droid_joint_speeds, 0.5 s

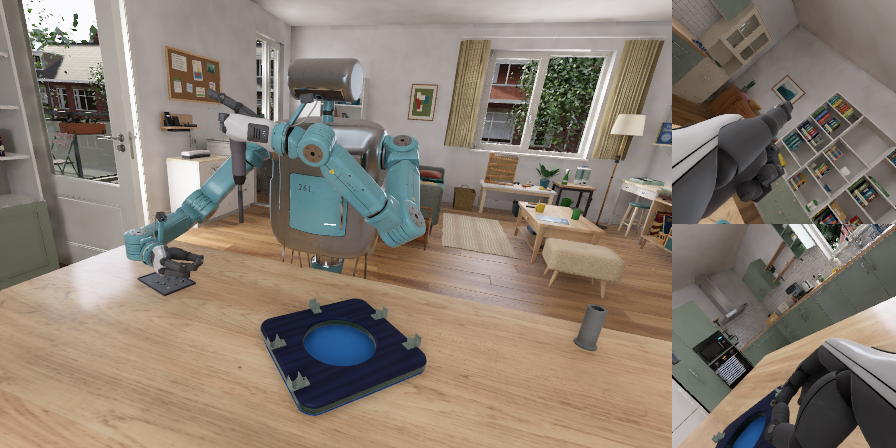R joints 37 32 -26 72 125 -62 -5, 527 -134 150, -34 93 -11, 94 35 3, 0, tips 17 36 106, 20 48 107, 7 44 67. L joints 67 12 -38 100 93 -44 66, 469 -102 479, -50 -86 9, -87 50 -3, 0, tips 66 -95 79, 22 -34 71, 5 -30 66. Torso joints 269. Base. Camera 1108 356 497, -91 -27 -30, -31 95 7

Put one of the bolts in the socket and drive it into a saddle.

[-0.21, -0.37, 0.03, 0.00, 0.26, 0.12, -0.05, 1.00, 0.000, 0.000, 0.000, 0.000, 0.000, 0.000, 0.000, 0.000, 0.000, 0.00, 0.00, 0.00, 0.00, 0.00, 0.00, 0.00, 1.00, 0.000, 0.000, 0.000, 0.000, 0.000, 0.000, 0.000, 0.000, 0.000, -0.001, 0.000, 0.000, 0.000]
